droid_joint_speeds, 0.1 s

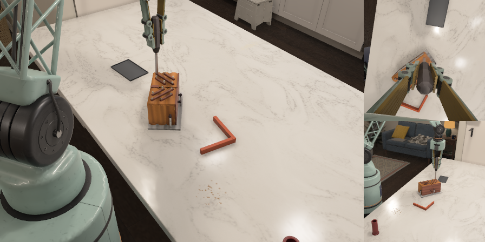R joints 5 25 119 0 35 116, 659 -47 252, 1 0 -100, 86 -52 1, 28. Torso joints 111. Base. Camera -384 -426 822, 73 20 -65, 26 -97 0

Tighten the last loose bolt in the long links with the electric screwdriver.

[0.00, -0.02, 0.00, 0.01, 0.00, -0.01, 1.00, 0.000, 0.000, 0.000, 0.00]
